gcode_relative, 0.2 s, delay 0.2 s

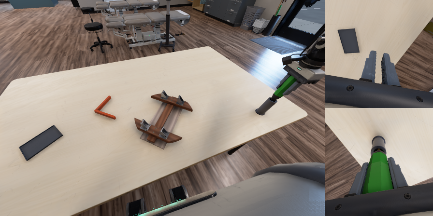R 364 -665 170, 0 -1 -100, 97 -22 0, 34. L 390 299 353, 0 0 -100, -93 -36 0, 12. Base. Head -15 50. Camera 115 -20 524, 62 -17 -77, -26 -97 0

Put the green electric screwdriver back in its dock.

T1 G91 G1 X0.4 Y-0.1 Z-4.0 A0.0 B0.0 C0.0 S23.4
